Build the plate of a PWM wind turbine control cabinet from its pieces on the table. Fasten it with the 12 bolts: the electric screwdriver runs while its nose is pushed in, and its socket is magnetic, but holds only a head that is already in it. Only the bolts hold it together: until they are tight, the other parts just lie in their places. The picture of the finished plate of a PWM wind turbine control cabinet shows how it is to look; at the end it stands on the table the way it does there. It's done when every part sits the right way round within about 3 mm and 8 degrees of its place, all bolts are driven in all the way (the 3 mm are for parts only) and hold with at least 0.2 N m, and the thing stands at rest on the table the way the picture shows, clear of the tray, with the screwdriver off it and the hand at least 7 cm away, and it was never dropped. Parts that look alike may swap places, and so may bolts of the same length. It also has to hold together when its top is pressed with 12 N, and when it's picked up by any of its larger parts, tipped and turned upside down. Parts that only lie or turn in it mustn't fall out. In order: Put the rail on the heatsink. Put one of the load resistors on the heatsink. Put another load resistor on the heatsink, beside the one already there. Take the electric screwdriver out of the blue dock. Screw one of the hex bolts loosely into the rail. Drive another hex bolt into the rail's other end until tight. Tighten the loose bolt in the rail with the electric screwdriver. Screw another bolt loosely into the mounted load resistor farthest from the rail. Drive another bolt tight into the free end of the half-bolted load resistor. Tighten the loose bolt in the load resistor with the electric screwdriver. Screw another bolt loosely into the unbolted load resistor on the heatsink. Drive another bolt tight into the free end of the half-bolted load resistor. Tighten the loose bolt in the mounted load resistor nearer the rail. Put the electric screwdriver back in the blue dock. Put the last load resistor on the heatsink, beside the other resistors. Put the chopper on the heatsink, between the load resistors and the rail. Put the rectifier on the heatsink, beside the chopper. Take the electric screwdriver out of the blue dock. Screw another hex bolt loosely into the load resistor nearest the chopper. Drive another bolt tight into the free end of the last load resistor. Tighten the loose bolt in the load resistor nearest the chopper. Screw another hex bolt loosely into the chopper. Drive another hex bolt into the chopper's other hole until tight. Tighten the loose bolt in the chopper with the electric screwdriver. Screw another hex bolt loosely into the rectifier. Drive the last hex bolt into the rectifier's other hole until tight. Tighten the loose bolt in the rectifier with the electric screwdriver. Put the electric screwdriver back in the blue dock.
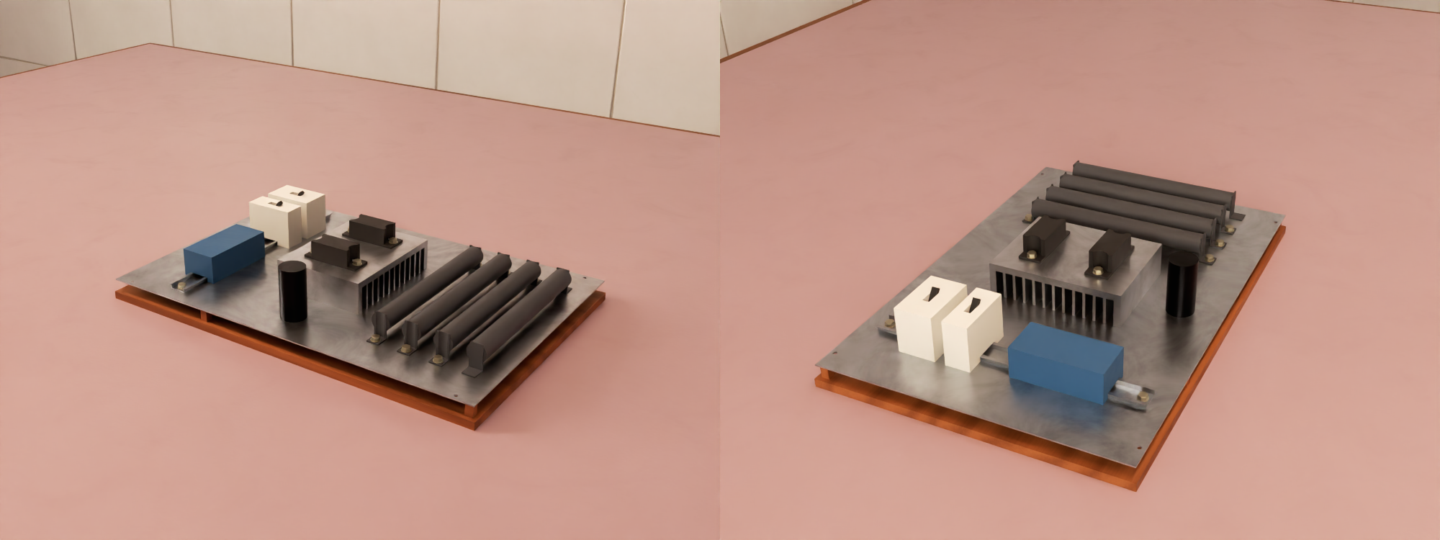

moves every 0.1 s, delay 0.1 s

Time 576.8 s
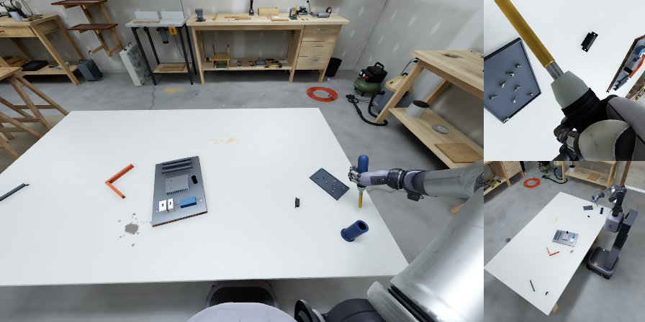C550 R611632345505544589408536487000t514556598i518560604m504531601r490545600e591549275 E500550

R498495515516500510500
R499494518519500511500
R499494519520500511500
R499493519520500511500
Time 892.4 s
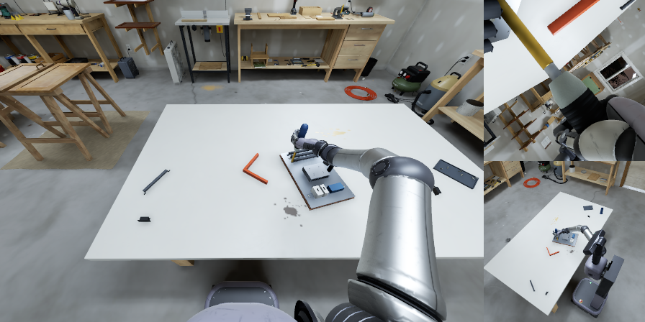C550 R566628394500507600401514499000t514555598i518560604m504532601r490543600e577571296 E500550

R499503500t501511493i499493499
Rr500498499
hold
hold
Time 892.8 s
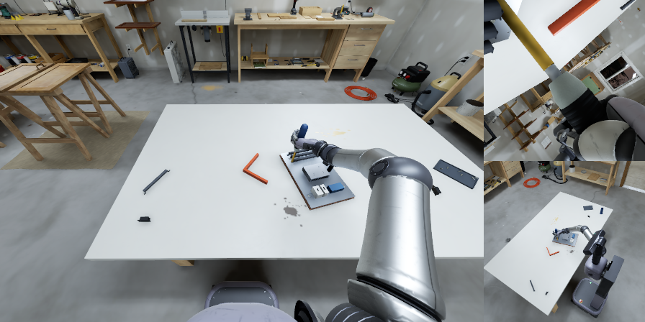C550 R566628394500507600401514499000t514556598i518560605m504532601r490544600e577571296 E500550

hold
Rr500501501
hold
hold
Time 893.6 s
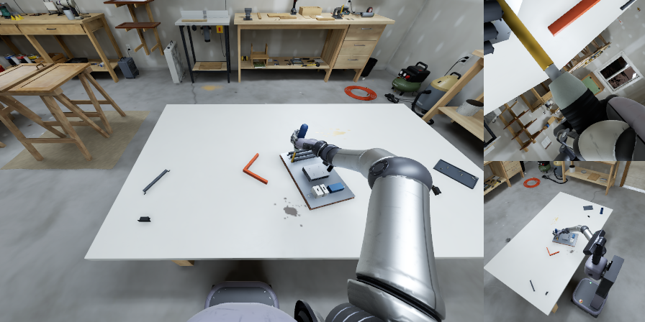C550 R566628394500507600401514499000t514556598i518560605m504532601r490543600e577571296 E500550

hold
hold
Rm500498499
hold
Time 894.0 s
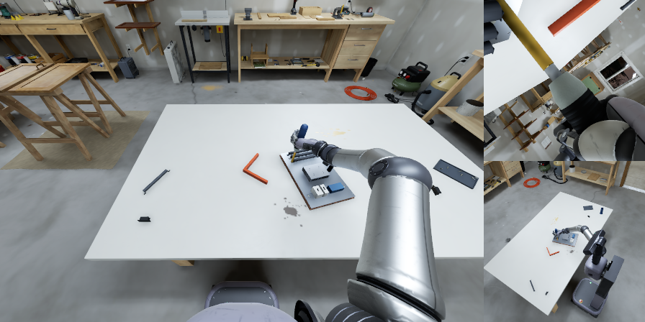C550 R566628394500507600401514499000t514556598i518560605m504532601r490543600e577571296 E500550

hold
hold
Rt501511494
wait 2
R499500499t502514491
hold
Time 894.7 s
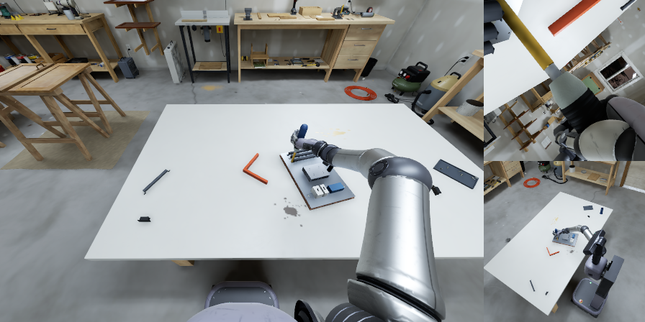C550 R566628394500507600401514499000t514554599i518560605m504532601r490544601e577571296 E500550

R499498498
R499497498t501512492
Rt501511493
R499497499
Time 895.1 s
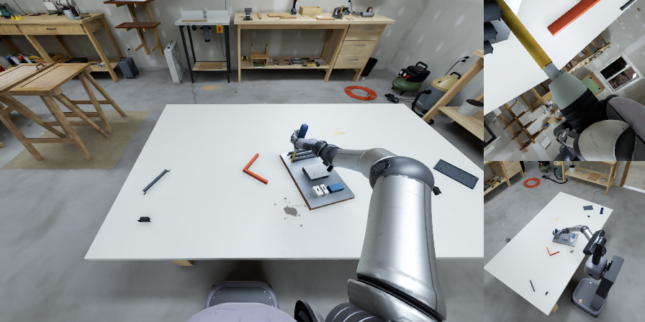C550 R566628394500507600401514499000t514556598i518560605m504532601r490544601e577571295 E500550

hold
hold
hold
hold
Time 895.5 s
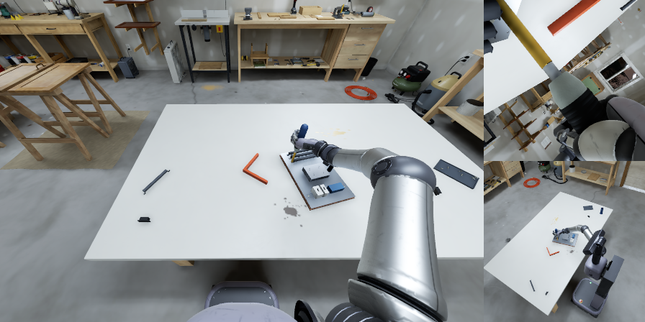C550 R565627393500507600401514499000t514556598i518560605m504532601r490544601e577570295 E500550

hold
Rr500499499
hold
hold
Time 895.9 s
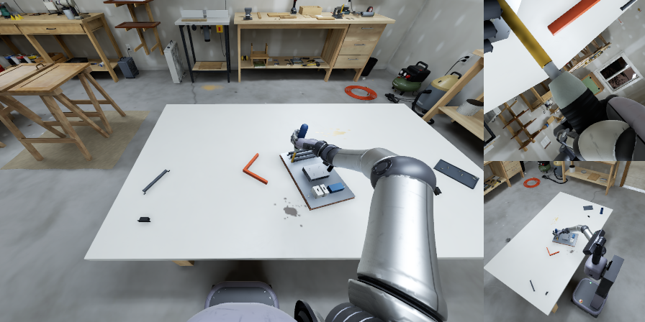C550 R565627393500506600401514499000t514556598i518560605m504532601r490543600e577570295 E500550

hold
R499498499r500499500
R500499500
R499501500
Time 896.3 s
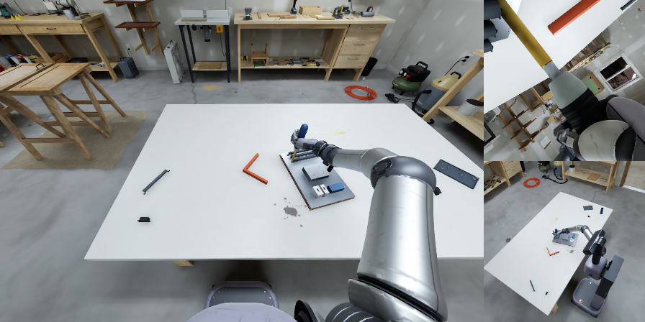C550 R565627393500506600401514499000t514556598i518560605m504532601r490542600e577570295 E500550

R499502500r500501501
R499504500r500502501
R500505500
R500506500
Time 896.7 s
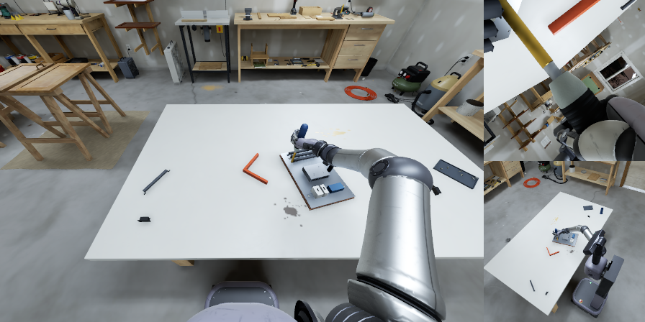C550 R566628394500507600401514499000t514556598i518560605m504532601r490543601e577571296 E500550

Rr500499499
R499505500t501510494
R499505500
R499506500r501498499
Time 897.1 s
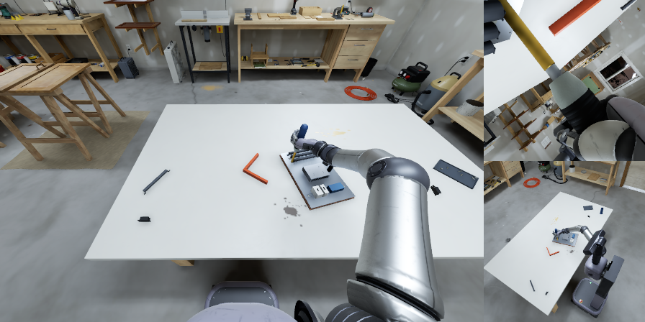C550 R566628395500507600401514499000t514555598i518560605m504532601r490543600e576572296 E500550

Rt501511493
R500506499
R500506499
Rr500501500
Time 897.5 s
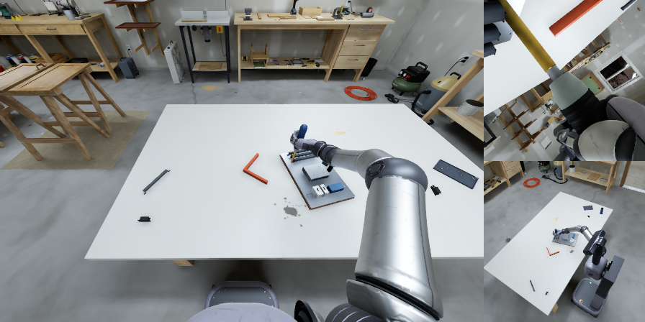C550 R566629395500507600401514499000t514556598i518560605m504532601r491542599e576573297 E500550

Ri500492498
hold
hold
Ri499493499
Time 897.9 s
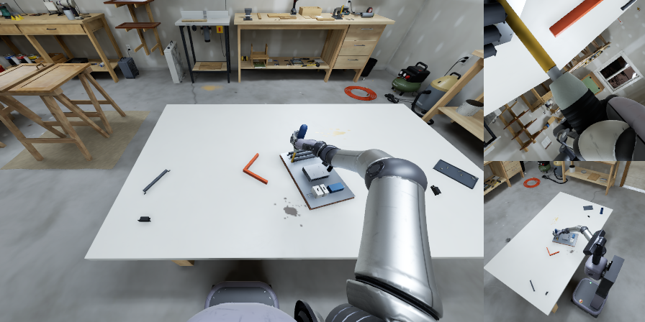C550 R566629395500507600401514499000t514556598i518560604m504532601r490543599e576573297 E500550

hold
hold
hold
hold
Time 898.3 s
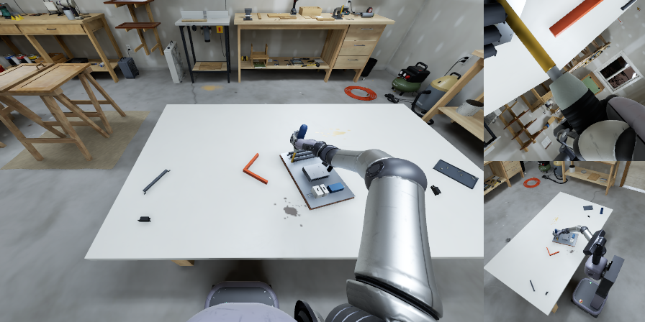C550 R566629395500507600401514499000t514556598i518560605m504532601r490543599e576573297 E500550

hold
hold
Rt502510494r500501501
hold
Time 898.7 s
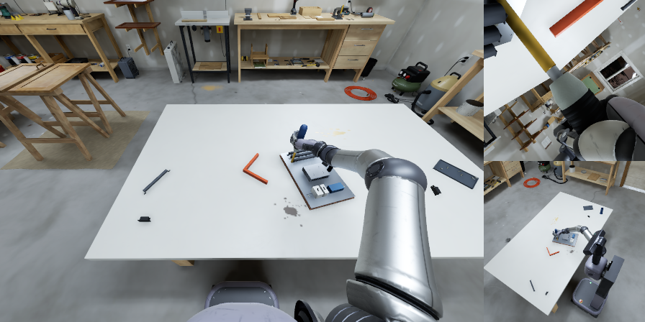C550 R566629395500507600401514499000t514556598i518560605m504532601r490543599e576573297 E500550

hold
Rt501512493
hold
hold
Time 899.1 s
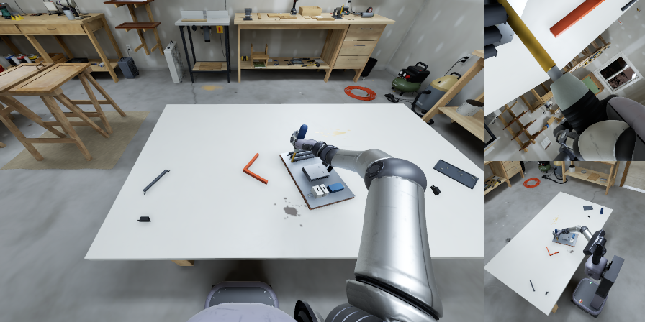C550 R566629395500507600401514499000t514554599i518560605m504532602r490544600e576573297 E500550

hold
hold
hold
hold
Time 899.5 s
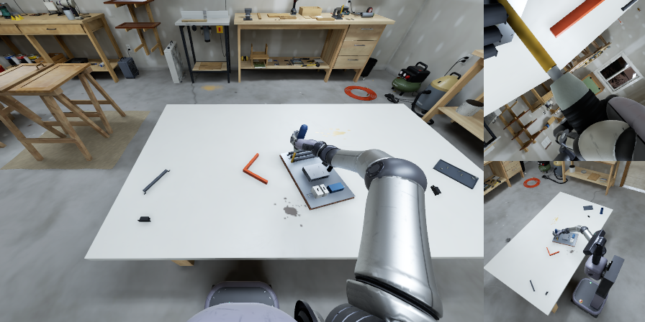C550 R566629395500507600401514499000t514554599i517560605m504532602r490544600e576573297 E500550

hold
hold
Rt502513492
hold
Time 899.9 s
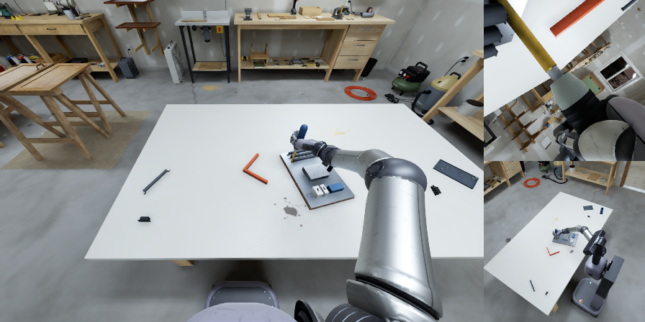C550 R566629395500507600401514499000t514554599i517560605m504532602r490544600e576573296 E500550

R499502499
R499500499
R499497498t501512493
R499494498
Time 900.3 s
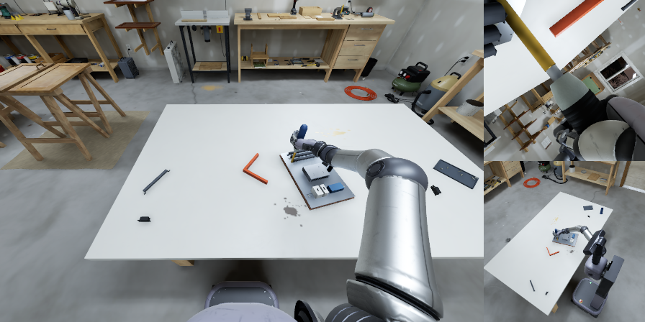C550 R566629395500507600401514499000t514555598i517560605m504532602r490544600e576572296 E500550

R499492497
R498488497t502513492
R497482497
R497474497
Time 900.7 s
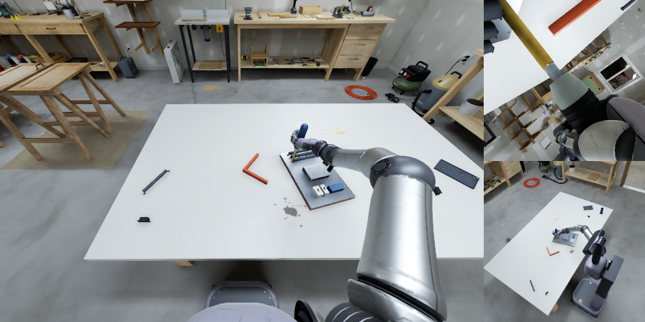C550 R565627393500507600401514499000t514555599i517560605m504532602r490544600e577570295 E500550

R497471497
R498471499
R498476499
R499484499
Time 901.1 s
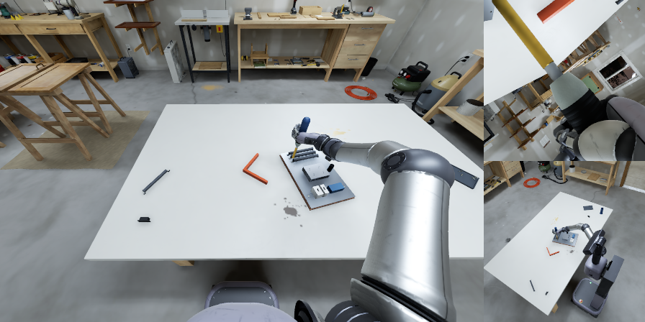C550 R565619393500506600401514499000t514555598i518560605m504532602r490544600e577564293 E500550

hold
R502496497498503499500t501512493
R505498496496506499500e506493493
R510499493494512499500
